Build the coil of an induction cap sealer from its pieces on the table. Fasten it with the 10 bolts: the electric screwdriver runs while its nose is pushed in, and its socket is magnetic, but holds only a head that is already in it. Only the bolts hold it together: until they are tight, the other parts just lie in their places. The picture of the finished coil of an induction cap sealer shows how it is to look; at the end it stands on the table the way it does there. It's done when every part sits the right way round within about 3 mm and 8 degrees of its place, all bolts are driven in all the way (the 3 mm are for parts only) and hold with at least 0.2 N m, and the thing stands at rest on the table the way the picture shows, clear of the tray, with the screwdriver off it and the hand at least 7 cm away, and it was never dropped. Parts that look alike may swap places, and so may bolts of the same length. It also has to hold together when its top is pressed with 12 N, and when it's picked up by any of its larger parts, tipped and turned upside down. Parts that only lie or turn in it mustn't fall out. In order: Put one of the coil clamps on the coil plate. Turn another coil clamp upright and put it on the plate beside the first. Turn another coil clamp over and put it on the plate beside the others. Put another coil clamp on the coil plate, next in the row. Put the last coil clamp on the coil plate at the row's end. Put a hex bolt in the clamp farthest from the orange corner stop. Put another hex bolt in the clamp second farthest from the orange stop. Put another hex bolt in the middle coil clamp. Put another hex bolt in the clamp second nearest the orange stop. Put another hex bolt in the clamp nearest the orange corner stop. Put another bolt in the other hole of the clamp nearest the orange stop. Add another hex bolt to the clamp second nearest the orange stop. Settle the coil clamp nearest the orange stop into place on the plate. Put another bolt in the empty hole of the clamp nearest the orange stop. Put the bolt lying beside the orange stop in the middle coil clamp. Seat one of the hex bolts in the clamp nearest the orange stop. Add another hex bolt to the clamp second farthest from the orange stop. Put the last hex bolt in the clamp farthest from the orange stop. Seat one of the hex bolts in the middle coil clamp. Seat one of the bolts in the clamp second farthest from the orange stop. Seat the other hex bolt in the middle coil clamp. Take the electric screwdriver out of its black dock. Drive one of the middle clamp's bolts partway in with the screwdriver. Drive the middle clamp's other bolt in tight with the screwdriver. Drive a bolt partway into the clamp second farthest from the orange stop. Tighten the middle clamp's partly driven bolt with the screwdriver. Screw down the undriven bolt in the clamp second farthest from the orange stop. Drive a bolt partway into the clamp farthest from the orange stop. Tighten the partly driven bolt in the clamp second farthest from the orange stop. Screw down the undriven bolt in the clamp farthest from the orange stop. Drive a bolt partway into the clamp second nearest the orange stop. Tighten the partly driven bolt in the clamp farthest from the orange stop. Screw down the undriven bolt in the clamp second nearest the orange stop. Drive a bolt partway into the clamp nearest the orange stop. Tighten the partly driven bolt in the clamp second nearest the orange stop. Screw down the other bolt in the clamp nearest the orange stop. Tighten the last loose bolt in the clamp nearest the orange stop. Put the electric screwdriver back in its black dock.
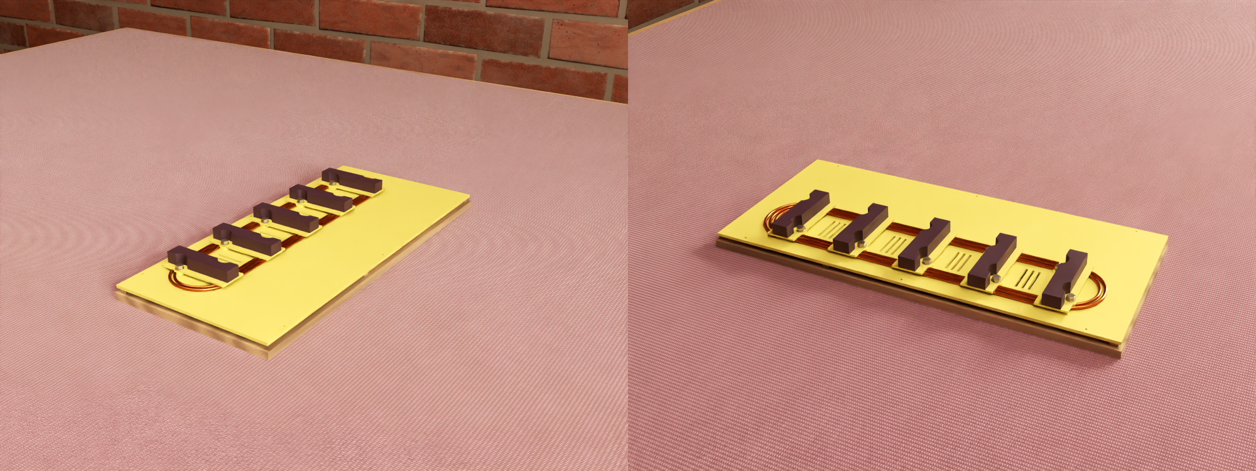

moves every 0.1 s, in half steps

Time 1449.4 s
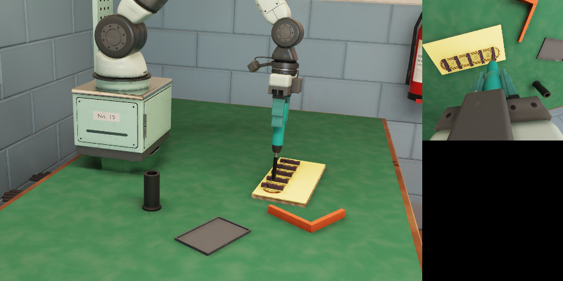C518 R546590575498600493462492408034e497471601

R473506454515520493500
R485510472507512497500
R494510487
R499504496500502500500
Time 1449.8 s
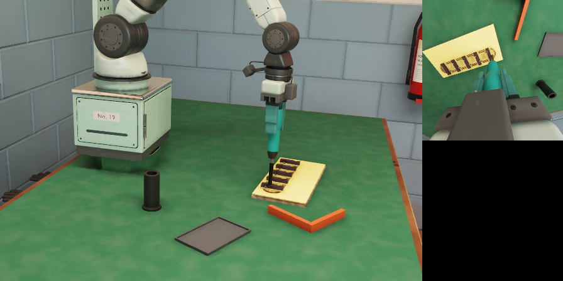C518 R543592568501600499453500412034e496471593

hold
hold
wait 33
R496498503
R493498505
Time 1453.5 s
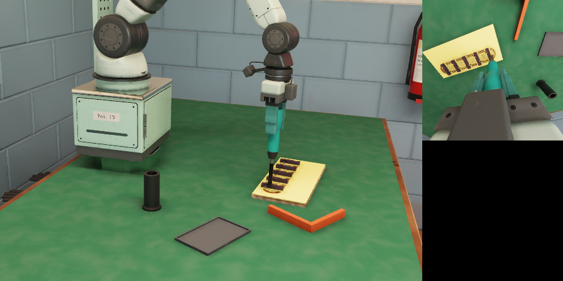C518 R542592568501600500452500412034e495471593

R489498508
R488498510
R491498508
hold
